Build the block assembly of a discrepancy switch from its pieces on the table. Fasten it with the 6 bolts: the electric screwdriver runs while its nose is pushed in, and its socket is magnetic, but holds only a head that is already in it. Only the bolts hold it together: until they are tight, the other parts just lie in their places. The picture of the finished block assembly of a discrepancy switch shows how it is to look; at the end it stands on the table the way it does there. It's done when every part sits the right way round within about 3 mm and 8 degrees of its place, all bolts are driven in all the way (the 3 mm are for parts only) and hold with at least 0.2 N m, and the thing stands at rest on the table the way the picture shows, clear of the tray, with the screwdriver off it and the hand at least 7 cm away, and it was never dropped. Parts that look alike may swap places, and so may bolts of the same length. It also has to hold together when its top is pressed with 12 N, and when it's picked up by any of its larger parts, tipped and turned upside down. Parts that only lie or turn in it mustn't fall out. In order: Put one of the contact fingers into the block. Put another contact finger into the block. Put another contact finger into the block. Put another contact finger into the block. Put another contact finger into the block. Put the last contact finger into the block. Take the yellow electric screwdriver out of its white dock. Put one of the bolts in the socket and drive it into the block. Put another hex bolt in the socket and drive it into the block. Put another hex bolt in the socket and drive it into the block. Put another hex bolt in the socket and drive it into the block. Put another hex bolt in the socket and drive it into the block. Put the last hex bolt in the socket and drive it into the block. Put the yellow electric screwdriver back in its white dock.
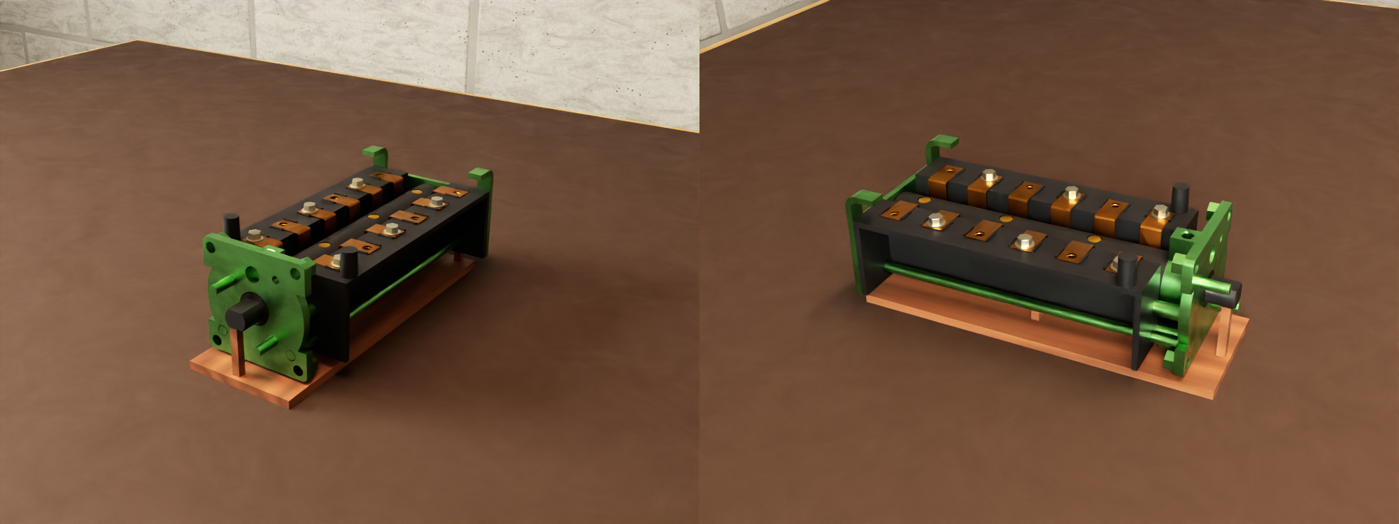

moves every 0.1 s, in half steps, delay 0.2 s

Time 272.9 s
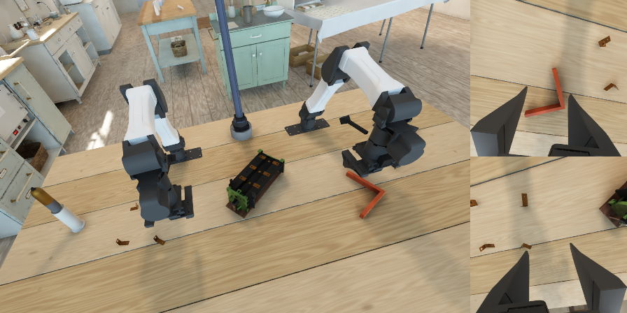C544 R439643348500600503597500523075 L584646380499600501597500523075

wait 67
R500500500500500500460
R494502501500500500460
R486504502503502501460
R469508505506500504475
R446514506509500505500
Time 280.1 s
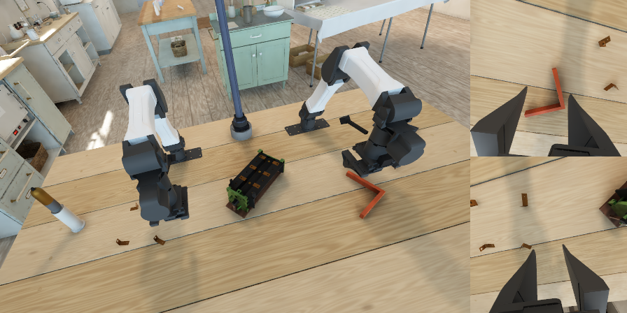C544 R439643348500600503597500523026 L584646380499600501597500523075

R421522513514500507500
R403528518518500507500
R391530526520500506500
R386526530522500506500
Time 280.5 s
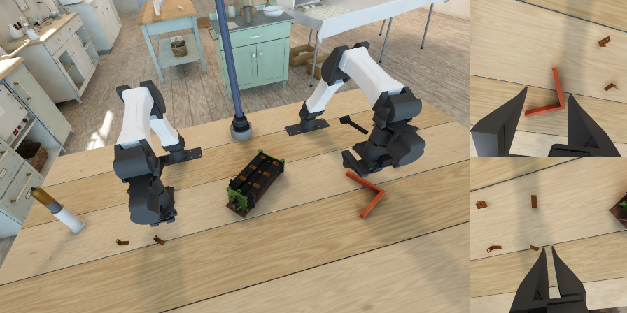C544 R429645349497600508597501522013 L584646380499600501597500523075

R384524540523500503500
R385524546524500500500
R392526552523500499500
R404528550521498498500
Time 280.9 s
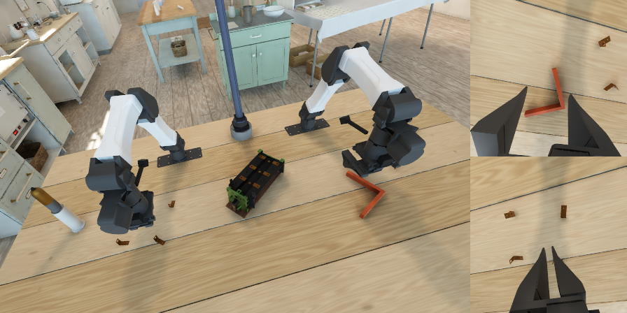C544 R410649354494598519597501522013 L584646380499600501597500522075

R426530545516498497500
R447530538512498497500
R469526524508500499500
R485520515
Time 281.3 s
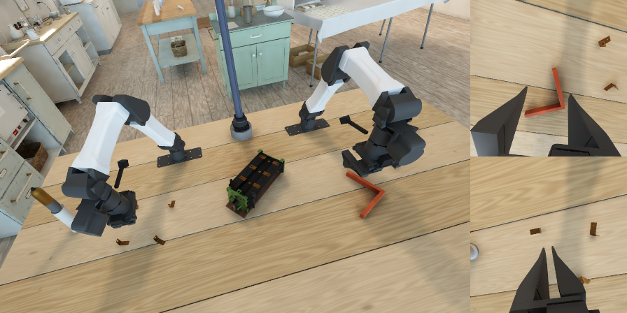C544 R395653362495595530597498523013 L584646380499600501597500522075

R492512508
hold
hold
hold
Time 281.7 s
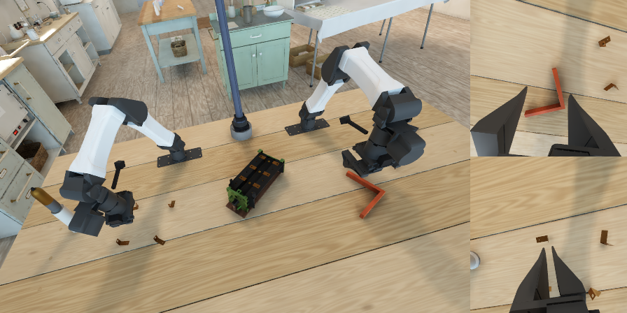C544 R393656364496595532597497523013 L584646380499600501597500522075

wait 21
R496504502
R497506503
R496512506
R493518509501500502500
R492526512
R493532514499498503500
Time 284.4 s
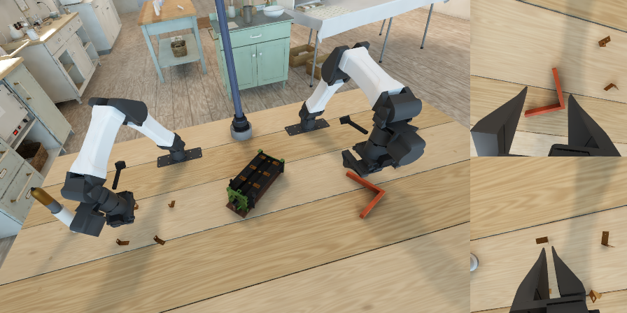C544 R392657365496595532597497522013 L584646380499600501597500523075

R495530513499498503500
R496526511
R497520508
R496512506
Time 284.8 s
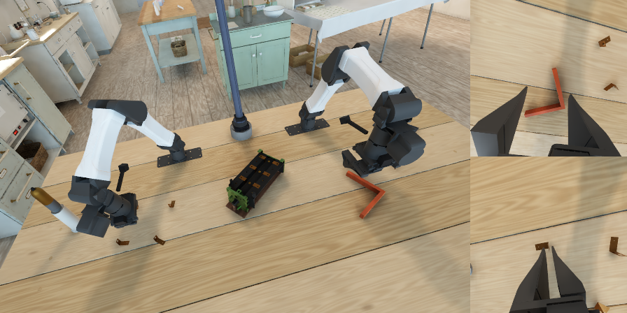C544 R392663367495594533597498523013 L584646380499600501597500522075

hold
hold
hold
hold
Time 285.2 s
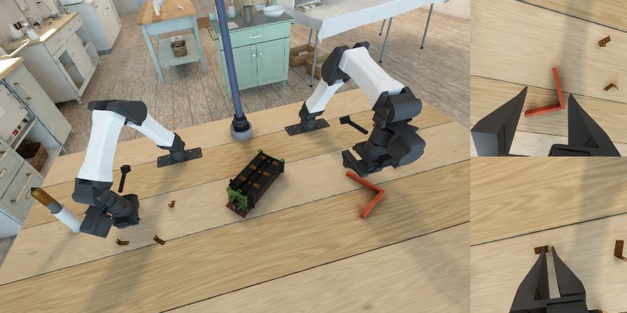C544 R392665368495594533597497523013 L584646380499600501597500523075

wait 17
R497498499
R500498496500500500500
hold
R498496496
hold
hold
hold
hold
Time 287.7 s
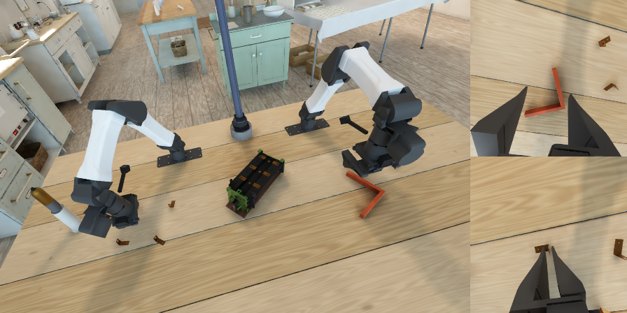C544 R392664367495595532597498523013 L584646380499600501597500523075

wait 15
R499500498500500500497
hold
R502500499500500500497
hold
R500500500500500500497
hold
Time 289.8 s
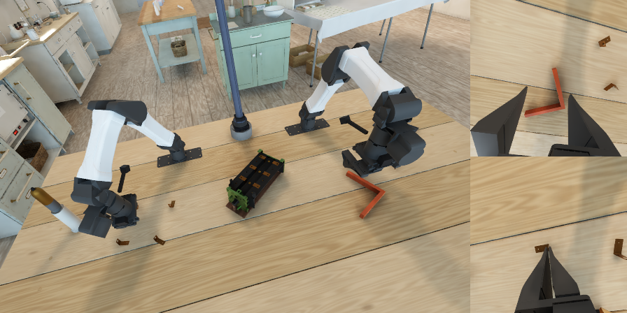C544 R392664367495595532597498523003 L584646380499600501597500523075

hold
hold
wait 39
R499498498 L497500499500500500460
R499494498 L489500496498498501460
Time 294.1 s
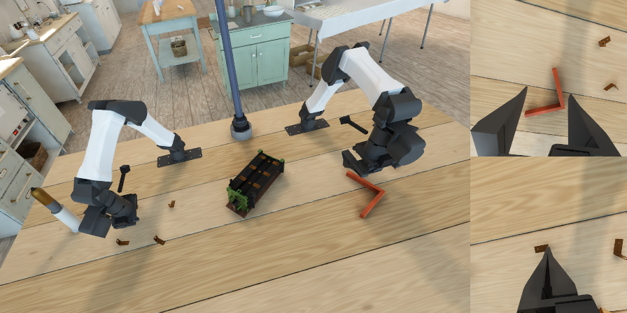C544 R392664367495595532597498523000 L584646380499600501597500523075

R503486497498500501500 L476498491497494503460
R505476496497502499500 L453496483493490505478
R514466496493504499500 L426494475489484509500
R534460494487508495500 L400490471486478513500
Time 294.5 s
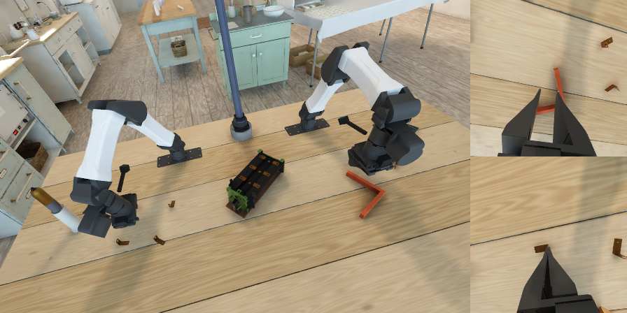C544 R392663367495595532597498523000 L581646380498600500597502524023

R558460492477514488500 L381486471486474517500
R587466490466522482500 L373482475487472521500
R609472494461526476500 L370478478490472522500
R623474497460528467500 L370474482493472523500
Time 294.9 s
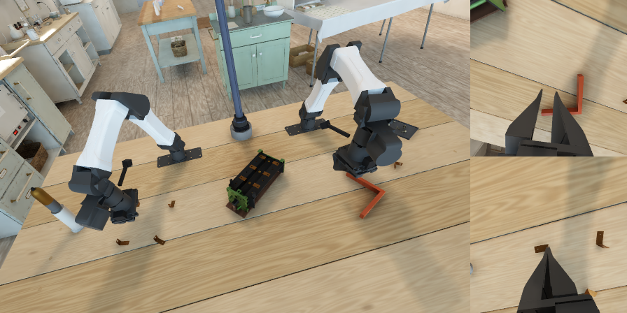C544 R400657365502598521599494516000 L562644374490599491592513538023

R626472499460526463500 L367472490495474524500
R629466505462524458500 L367472499499476527500
R628462514467520453500 L366470508501476528500
R627456521471516449500 L366466513502476530500
